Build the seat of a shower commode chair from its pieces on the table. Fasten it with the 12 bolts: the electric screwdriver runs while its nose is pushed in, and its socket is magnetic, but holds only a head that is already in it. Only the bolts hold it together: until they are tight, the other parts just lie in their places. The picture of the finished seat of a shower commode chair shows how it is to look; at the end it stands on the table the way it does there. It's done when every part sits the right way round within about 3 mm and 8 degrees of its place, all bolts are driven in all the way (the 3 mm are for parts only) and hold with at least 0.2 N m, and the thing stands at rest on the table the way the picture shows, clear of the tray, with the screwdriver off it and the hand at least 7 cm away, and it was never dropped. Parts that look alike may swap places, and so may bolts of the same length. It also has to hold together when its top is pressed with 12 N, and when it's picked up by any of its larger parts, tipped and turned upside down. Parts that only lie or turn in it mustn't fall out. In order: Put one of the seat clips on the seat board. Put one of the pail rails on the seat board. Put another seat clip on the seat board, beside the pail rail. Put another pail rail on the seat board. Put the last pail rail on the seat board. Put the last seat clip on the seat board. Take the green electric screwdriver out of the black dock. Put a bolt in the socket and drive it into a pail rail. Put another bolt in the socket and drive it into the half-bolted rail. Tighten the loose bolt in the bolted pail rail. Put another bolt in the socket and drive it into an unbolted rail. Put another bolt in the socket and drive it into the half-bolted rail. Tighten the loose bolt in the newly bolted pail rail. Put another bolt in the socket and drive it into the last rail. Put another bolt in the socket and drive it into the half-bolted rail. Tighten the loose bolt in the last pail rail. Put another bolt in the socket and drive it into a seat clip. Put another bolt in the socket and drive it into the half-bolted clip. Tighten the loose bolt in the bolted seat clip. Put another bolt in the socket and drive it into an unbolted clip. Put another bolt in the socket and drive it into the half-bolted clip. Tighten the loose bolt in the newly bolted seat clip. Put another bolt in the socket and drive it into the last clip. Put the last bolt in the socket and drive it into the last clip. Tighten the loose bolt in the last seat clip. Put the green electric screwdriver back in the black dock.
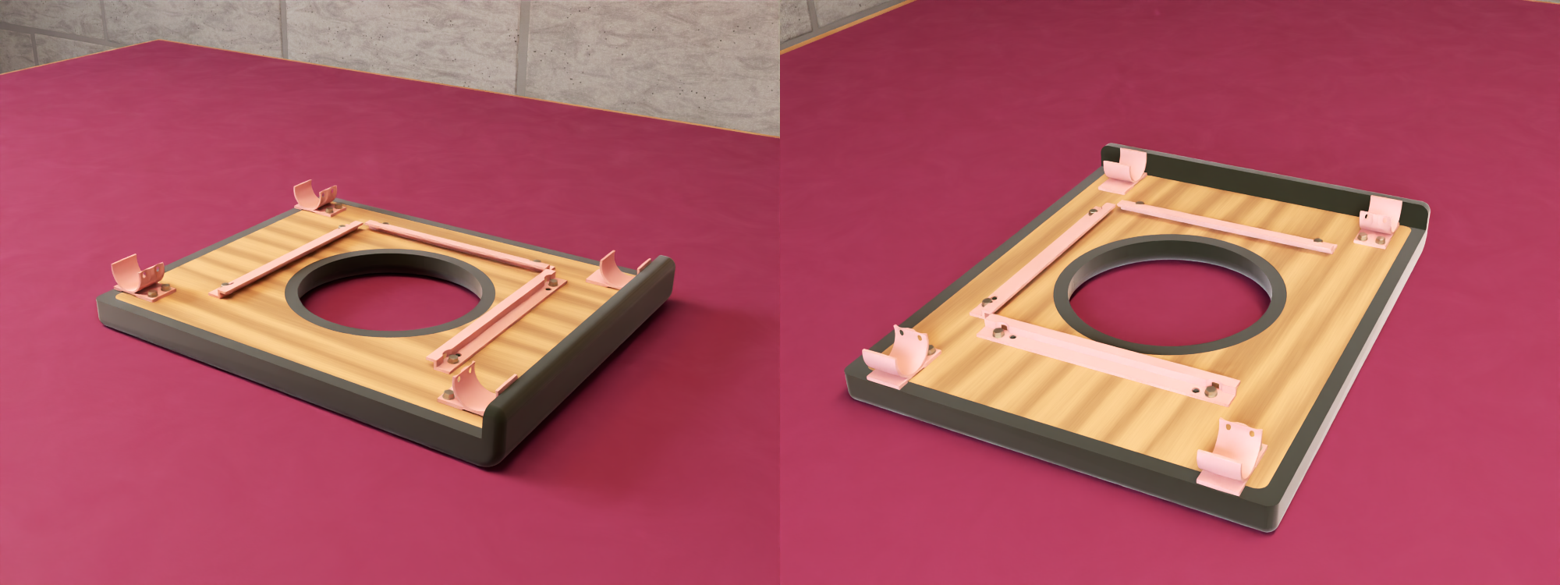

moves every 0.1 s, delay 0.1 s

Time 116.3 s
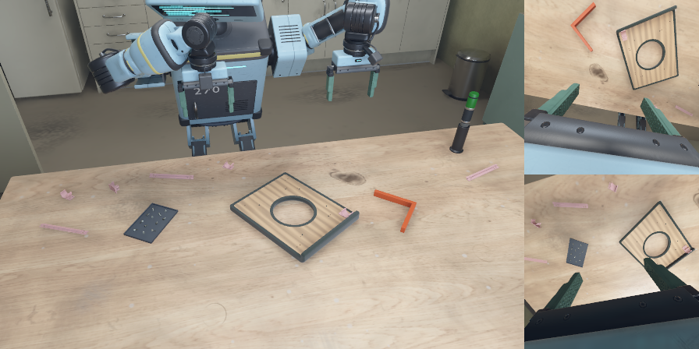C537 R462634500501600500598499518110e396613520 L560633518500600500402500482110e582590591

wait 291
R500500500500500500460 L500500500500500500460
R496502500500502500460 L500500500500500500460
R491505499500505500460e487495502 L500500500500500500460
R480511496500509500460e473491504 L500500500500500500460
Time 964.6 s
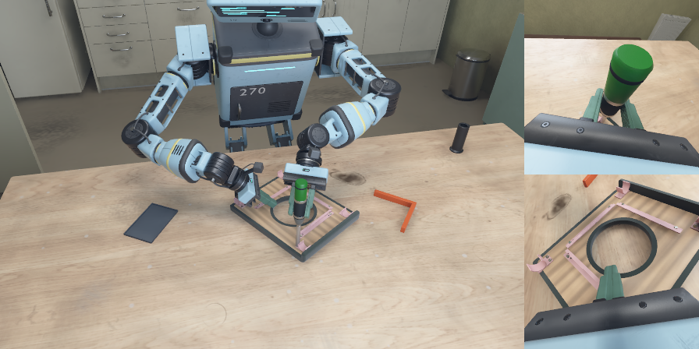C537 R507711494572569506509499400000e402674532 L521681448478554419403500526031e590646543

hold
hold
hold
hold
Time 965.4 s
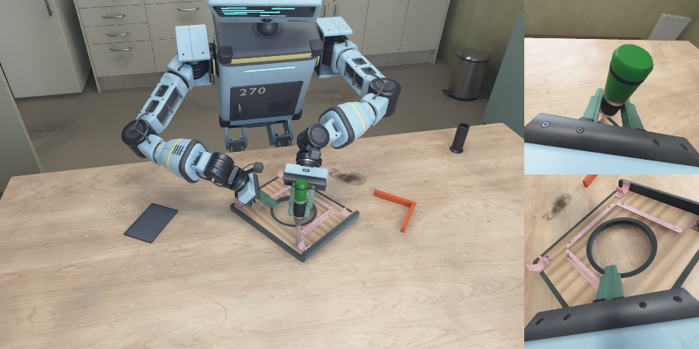C537 R507711494572569506509499400000e402674532 L521681448478554419403500526031e590646543

hold
hold
hold
hold
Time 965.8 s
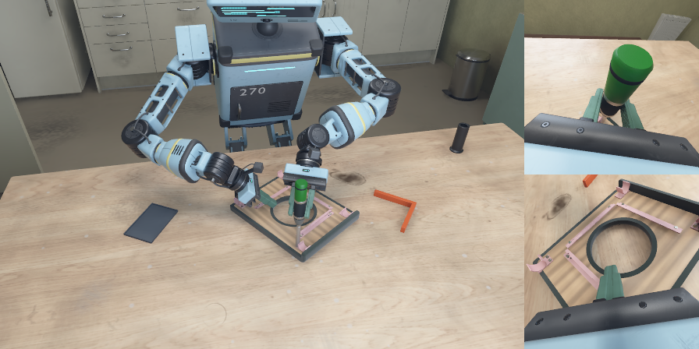C537 R507711494572569506509499400000e402674532 L521681447479554418403500525031e590646543

hold
hold
hold
hold
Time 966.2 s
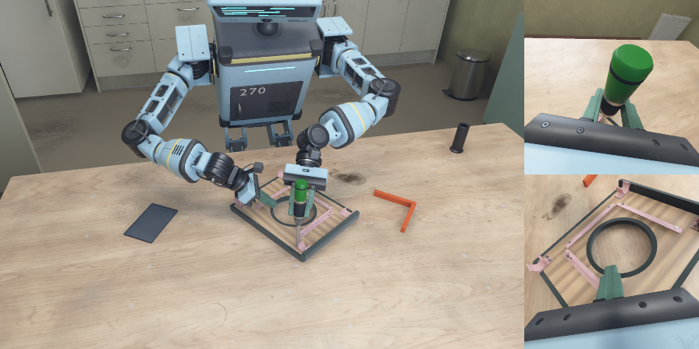C537 R507711494572569506509499400000e402674532 L521681448478554419403500526031e590646543

hold
hold
hold
hold
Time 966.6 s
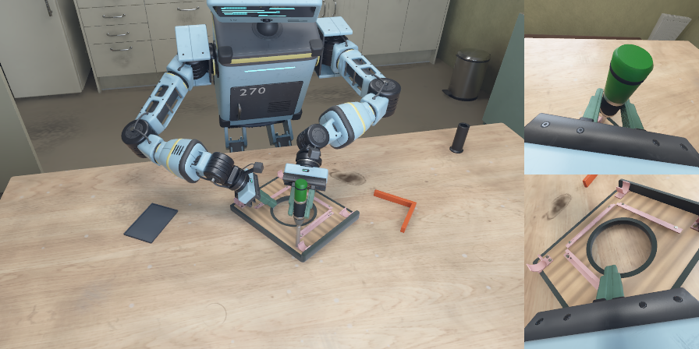C537 R507711494572569506509499400000e402674532 L521681448478554419403500526031e590646543

hold
hold
hold
hold
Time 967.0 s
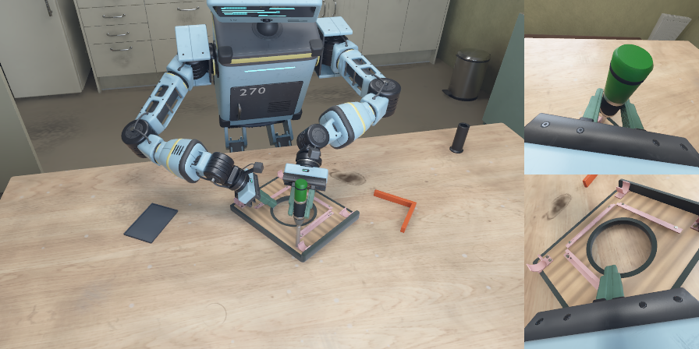C537 R507711494572569506509499400000e402674532 L521681448478554419403500526031e590646543

L501503499
L501499499
L500496499
L500494499
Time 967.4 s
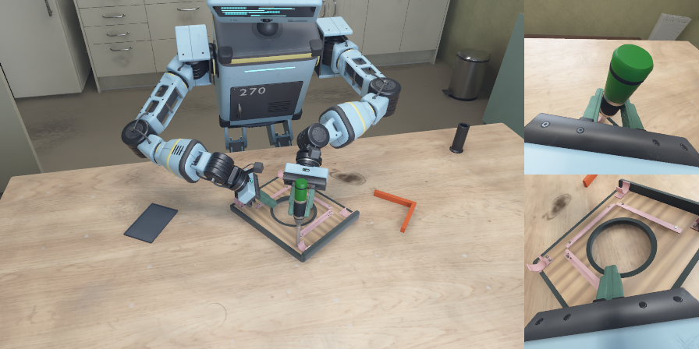C537 R507711493572569506509499400000e402674532 L521680447478554419403500526031e590646543

L499491500
L499487502
L500490503
L502496504
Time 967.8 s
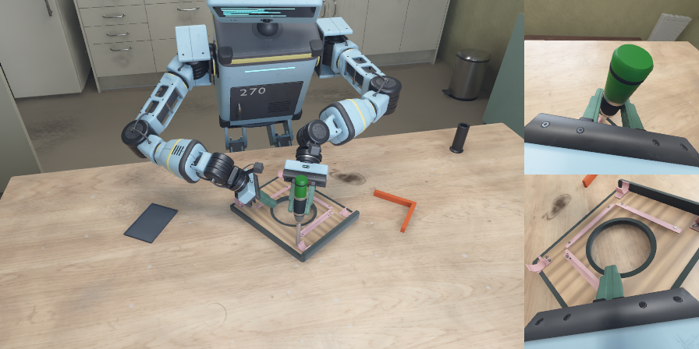C537 R507711493572569506509499400000e402674532 L520677448479555419403500526031e591643542

L504500505
L505502505
L504503503
L502503501
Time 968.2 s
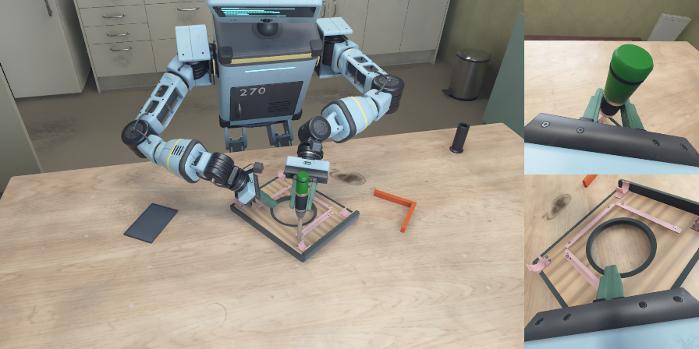C537 R507711493572569506509499400000e402674532 L522677450479555419403500525031e593644543

L501503499
L501502498
L501502499
hold
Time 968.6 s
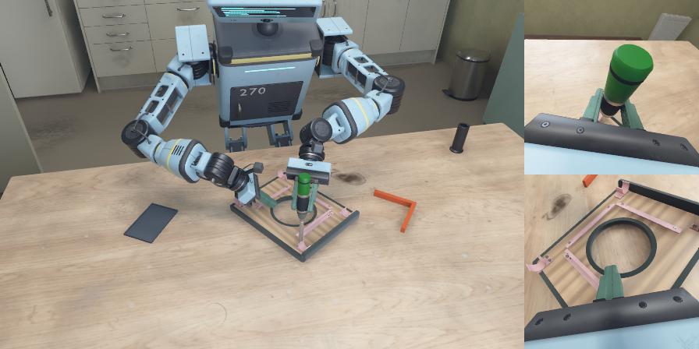C537 R507711493572569506509499400000e402674532 L523678450479554419403500526031e593644544

L500502499
L500501499
L500502500
L501502500
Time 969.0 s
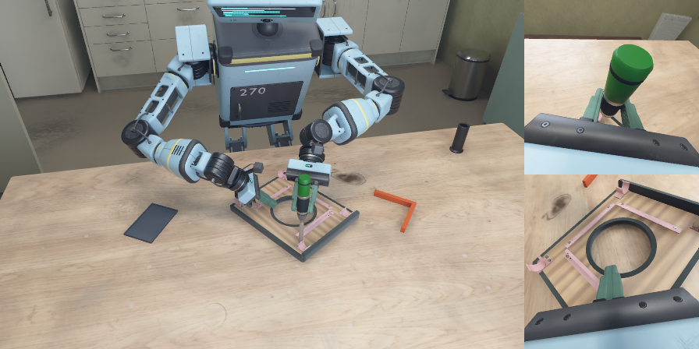C537 R507711493572569506509499400000e402674532 L523679449479554419403500526031e593645544

L501503500
L500503500
L500503500
L499505500
